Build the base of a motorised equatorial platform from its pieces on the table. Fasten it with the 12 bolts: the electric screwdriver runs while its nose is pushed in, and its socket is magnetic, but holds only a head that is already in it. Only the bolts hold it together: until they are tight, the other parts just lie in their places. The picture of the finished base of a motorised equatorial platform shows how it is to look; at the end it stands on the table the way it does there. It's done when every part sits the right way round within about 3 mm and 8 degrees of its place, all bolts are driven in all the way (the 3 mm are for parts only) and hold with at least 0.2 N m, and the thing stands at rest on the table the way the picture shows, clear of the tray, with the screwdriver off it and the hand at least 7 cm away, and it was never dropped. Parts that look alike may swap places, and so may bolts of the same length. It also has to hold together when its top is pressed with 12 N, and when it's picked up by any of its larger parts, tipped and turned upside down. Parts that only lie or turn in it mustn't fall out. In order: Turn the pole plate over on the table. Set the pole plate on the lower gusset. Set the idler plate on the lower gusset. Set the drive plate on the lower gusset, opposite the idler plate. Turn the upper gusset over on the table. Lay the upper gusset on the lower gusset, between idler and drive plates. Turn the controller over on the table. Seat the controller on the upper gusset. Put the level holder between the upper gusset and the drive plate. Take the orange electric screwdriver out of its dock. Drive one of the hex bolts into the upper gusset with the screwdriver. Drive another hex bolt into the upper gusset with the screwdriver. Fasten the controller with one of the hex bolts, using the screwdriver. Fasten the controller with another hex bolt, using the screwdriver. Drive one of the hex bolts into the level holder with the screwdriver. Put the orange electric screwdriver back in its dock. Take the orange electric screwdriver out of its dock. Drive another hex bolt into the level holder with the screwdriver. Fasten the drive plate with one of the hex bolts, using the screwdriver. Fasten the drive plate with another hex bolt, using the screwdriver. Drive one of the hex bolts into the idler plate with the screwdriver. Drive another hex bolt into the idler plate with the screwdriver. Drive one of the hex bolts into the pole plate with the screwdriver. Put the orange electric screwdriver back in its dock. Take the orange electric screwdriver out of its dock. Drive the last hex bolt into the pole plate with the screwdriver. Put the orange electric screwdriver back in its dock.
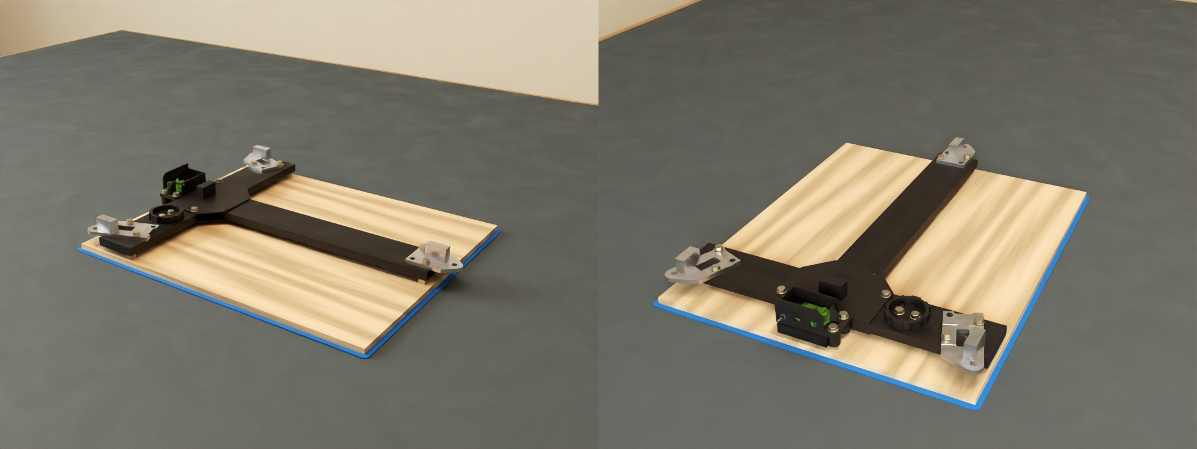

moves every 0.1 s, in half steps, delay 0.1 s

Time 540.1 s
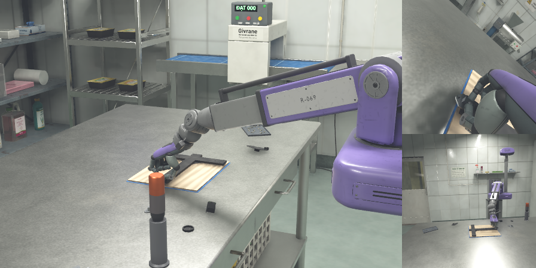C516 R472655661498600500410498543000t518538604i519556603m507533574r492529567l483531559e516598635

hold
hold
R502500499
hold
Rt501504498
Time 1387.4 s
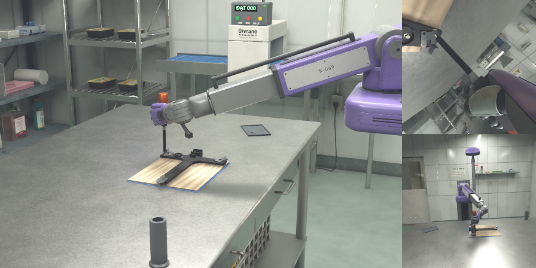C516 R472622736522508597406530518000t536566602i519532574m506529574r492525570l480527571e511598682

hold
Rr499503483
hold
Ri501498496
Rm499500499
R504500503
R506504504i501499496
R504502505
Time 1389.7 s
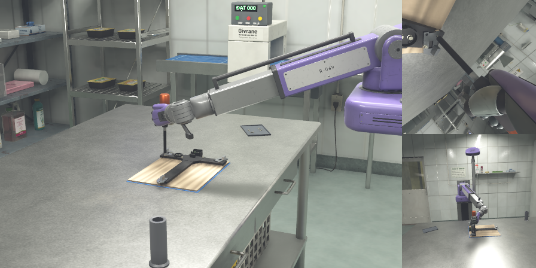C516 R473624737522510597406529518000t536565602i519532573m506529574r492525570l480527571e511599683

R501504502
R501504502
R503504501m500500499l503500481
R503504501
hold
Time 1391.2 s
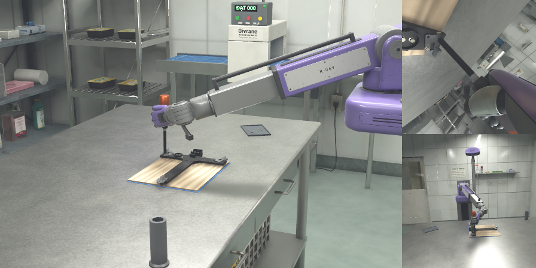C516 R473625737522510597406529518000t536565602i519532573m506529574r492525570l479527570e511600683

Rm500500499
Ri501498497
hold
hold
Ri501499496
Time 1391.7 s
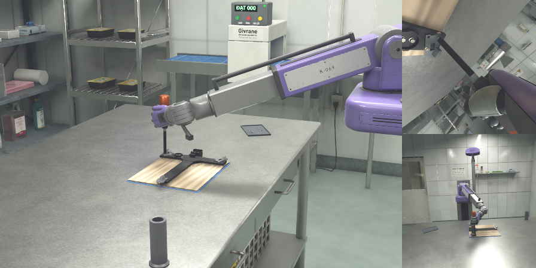C516 R473625737522510597406530518000t536565602i519531574m506529574r492525570l479527570e511600683

R500504500
hold
Rm499500499
hold
hold
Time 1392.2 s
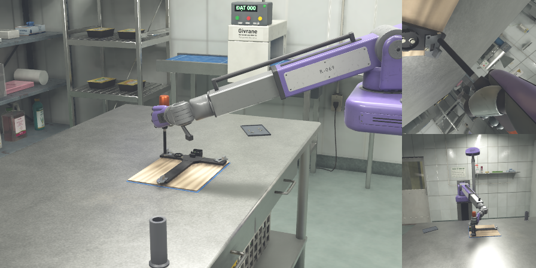C516 R473625737522510597406530518000t536565602i519531574m506529574r492525570l479527570e511600683

Rm500500499
hold
R502504499
hold
Rm501500499
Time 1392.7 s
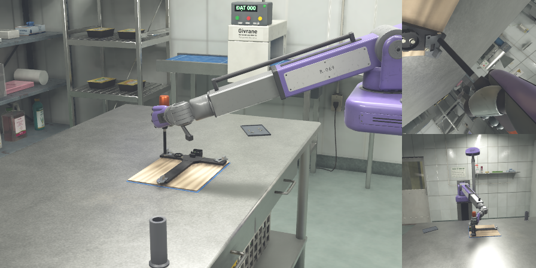C516 R473625737522510597406530518000t536565602i519531574m505529574r492525570l479527570e511600683

R500504500t498503499
hold
R502504499i501500496
Rt498503498
hold
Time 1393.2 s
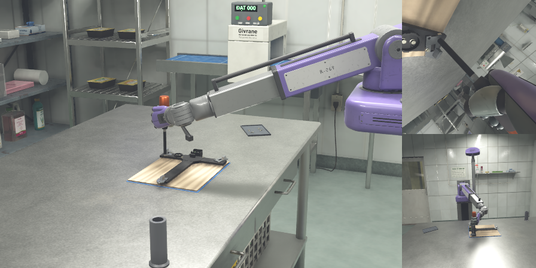C516 R473625737522510597406530518000t536565602i519531574m506529574r492525570l479527570e511600683

hold
Rr501503484
hold
hold
hold
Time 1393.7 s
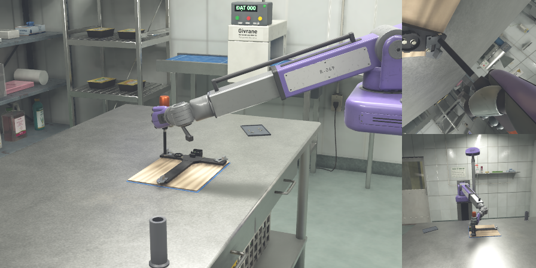C516 R473625737522510597406530518000t536565602i519532574m506529574r492526570l479527570e511600683

hold
Rr500503483
hold
Ri500499496m499500499
hold
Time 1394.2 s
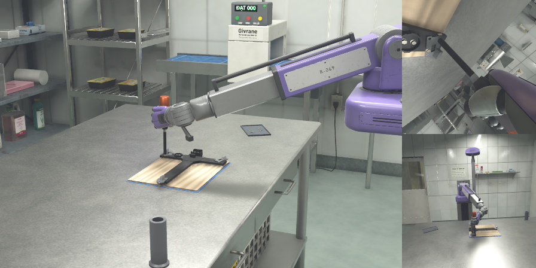C516 R473625737522510597406530518000t536565602i519531574m506529574r492526570l479527570e511600683

Rl504500481
hold
hold
Ri501498496m501500498
hold
hold
hold
hold
hold
Rl503500481
hold
hold
hold
Ri501499495
Rl504500481
Rr499503483
hold
hold
Rm499499499r500503483
hold
Rl502502479
hold
hold
Rm501500499
hold
Rr501503483
Rm500501498l503501480
hold
Rl503501479
hold
hold
hold
Ri502500495m500500499
hold
hold
hold
Rr500503483
hold
Ri501499495l503501478
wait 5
Ri500498495
hold
hold
hold
hold
Rm501499499
hold
Rl503501477
Rm500500499
hold
hold
Ri501499496r500503482
hold
hold
Rm499500499
hold
hold
Rm500501499
hold
hold
Rl504501477
hold
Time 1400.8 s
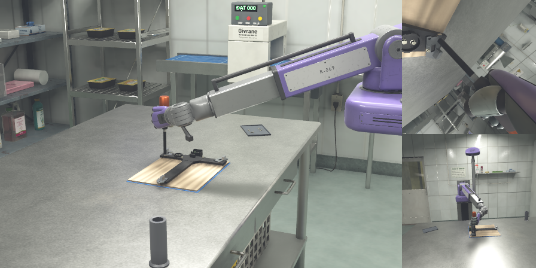C516 R473625737522510597406530518000t536565602i519531574m505529574r492526570l479527570e511600683

hold
hold
Rl504500478
Rm501500499
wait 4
Rt498503499m500499498
hold
hold
hold
Ri502499496l503500478
hold
hold
hold
Rm499500499
hold
Ri501500495
hold
Rt498504498m500501499
R501498502
R501490502t498503498r501503483
R508486507500502500500i500499495m501500499
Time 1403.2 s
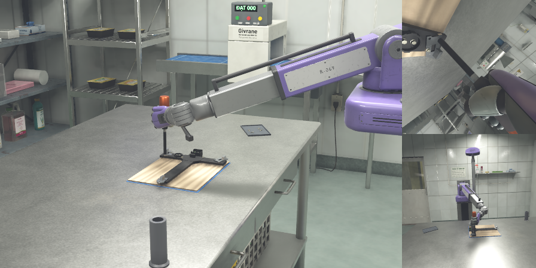C516 R473625737522510597406530518000t536566602i519532573m505529574r492525570l479527570e511600683

R516486515497504504500l504500479
R530486526491508509500r500503483
R548496539484514512500
R555502545481520516500
R558504548477522517500i501498496
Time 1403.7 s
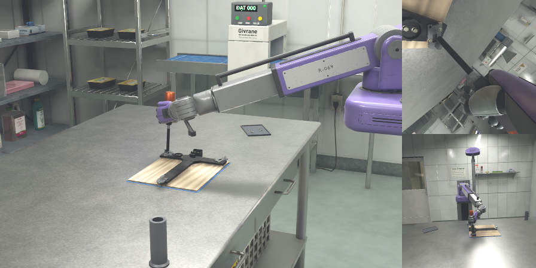C516 R479624742527517595406526522000t536566601i519532573m506529574r492526570l480527570e515596687

R562508546474524519500r499503483
R564514542474524519500t498502499
R565518538476524520500
R565522538476526520500l503500480
R561522535475528518500
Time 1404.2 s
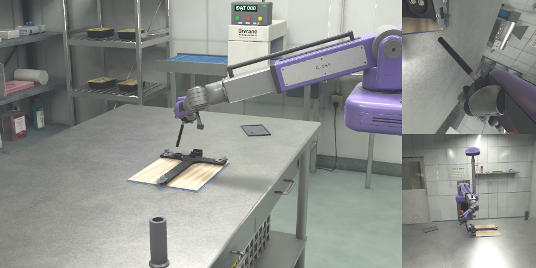C516 R496628753541542581409516538000t536565602i519531574m506529574r492525570l480527570e525592699

R560522533477526517500m499499499
R560522529478526519500
R559522525478528519500
R557520522477528517500
R556520520479528517500m500500499l503501481
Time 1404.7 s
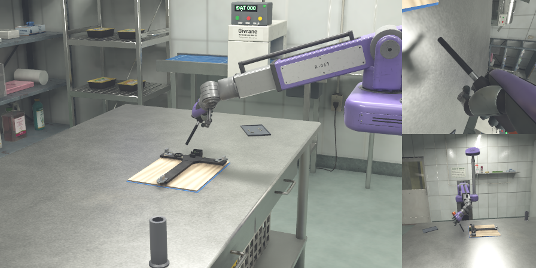C516 R512636761549564559418511557000t536565602i519531574m505528574r492525570l480527570e534591711

R556522515480528518500
R554524512480528518500
R553522510479530517500
R551522509481530516500
R547520506482530518500m501501499r499503484
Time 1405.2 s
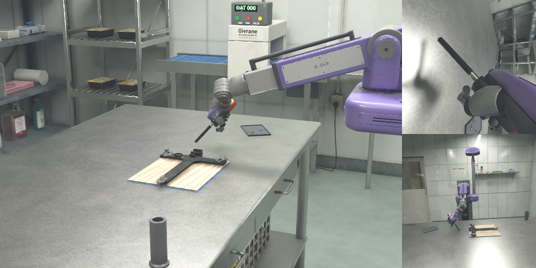C516 R527644764549581532434511575000t536565602i519531574m505528574r492525570l480527570e545590720

R545518505482530518500i501499495
R543518502482530518500
R542518500483530515500
R541518498483530515500l503501482
R538516495484530517500m500500499
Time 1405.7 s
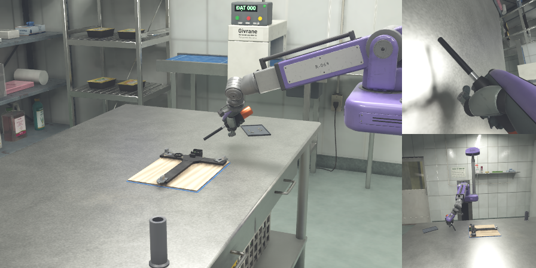C516 R538651764540591504455516588000t536565602i519531574m506529574r492525570l480527570e554591727

R535516494484530517500
R531518494483532515500
R529516495483532515500
R529514495483532515500
R528512493485532514500
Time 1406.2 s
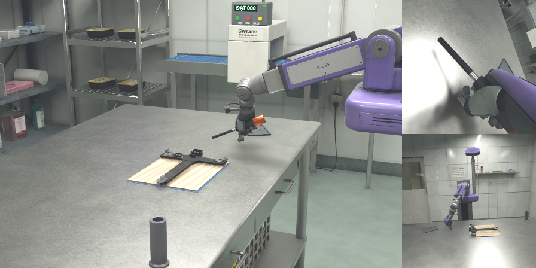C516 R547656761524595480479525595000t536565602i519531574m506529574r492525570l480527570e563592733

R523510493485530514500m499499499
R522508494485530516500
R518506496485532516500
R515504495485532514500
R514506496484532512500
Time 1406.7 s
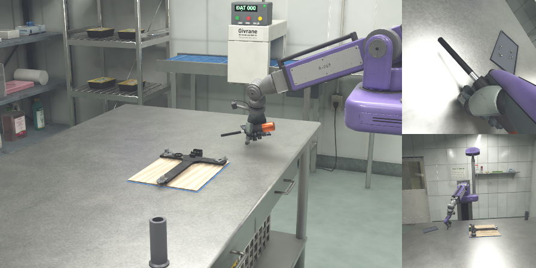C516 R552659759501593463503537593000t536566601i519531574m505528574r492525570l480527570e572593737

R512506497484532512500t498501501l503501483
R511508499484534512500m501500499
R511508499482534513500
R509506500482534513500t497502502
R507506501481534511500t497503501
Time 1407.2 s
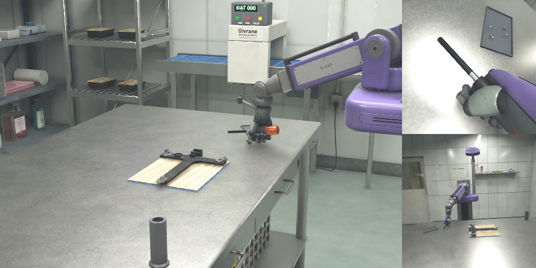C516 R553659758476585454523551583000t539565599i520531573m506528574r492525570l480527570e579594741

R505508502481532511500i500499496
R504506505481532511500t496505500
R502504508481534511500t495506499m500501498
R498500510479534512500t493508498
R497498512479534512500t494509497i499499496r500503485
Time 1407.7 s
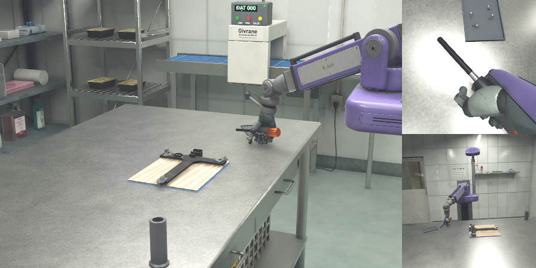C516 R552658759451574454538566565000t540560605i519531573m506529574r492525570l480527570e585594745

R497496517481532511500t494510495
R497492521482532513500t495512493i500500496
R496488524482532513500t496512492
R496484524484532512500m499500499
R497482526485532514500t497508494
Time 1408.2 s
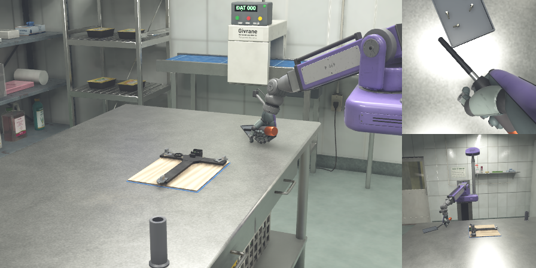C516 R550656764429558461544580540000t535565604i518532573m506529574r492525570l480527570e589595750

R495482527485532514500t498507494i501498496
R497482530485532514500
R498480534483532515500t498506495
R500480538483530515500
R498482538483530515500t498505496i502498496m501499499
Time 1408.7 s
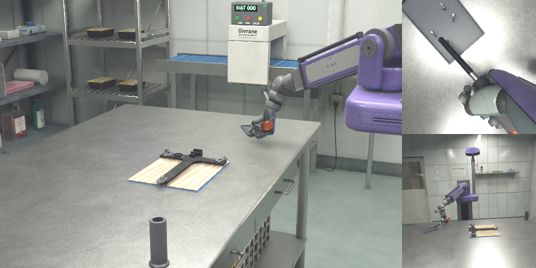C516 R548651772413543477541590513000t535567601i518532573m505529574r492525570l480527570e594595756

R500484538485528514500t498504497
R503484534487524510500
R506494526492516506500t498503498
R510508517495508504500
R510512511498504501500i501498496
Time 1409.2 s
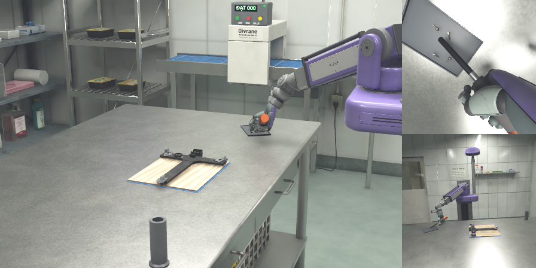C516 R548647782405531494531595493000t535567600i519532573m506528574r492525570l480527570e598596763

R504506505m500500499
R502500499501500497500t498503498
hold
R502498499501500497500t498503499
hold
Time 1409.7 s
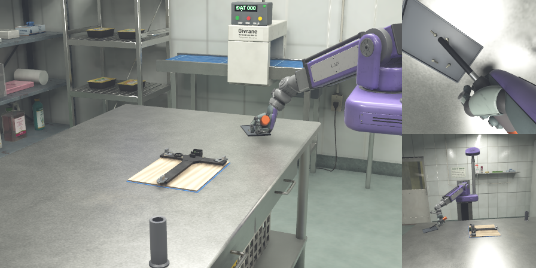C516 R549649783405530495530595492000t535566600i519531573m506529574r492525570l480527570e599598764

hold
hold
hold
Rt499503498m500501499
Ri501498496l502501484
hold
hold
Rt498503499m499500499
Rl503500483
hold
Rr499503485
hold
hold
Rm501499499
hold
hold
hold
Rl503500482
hold
hold
hold
Rt498504498m500500498
hold
hold
Ri501499496
hold
hold
Rr500504485
Rm500501499
hold
Rl503500481
Rr500503484
hold
Rm499500499
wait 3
Rm500499499
Rr499503484
hold
Rm501500498
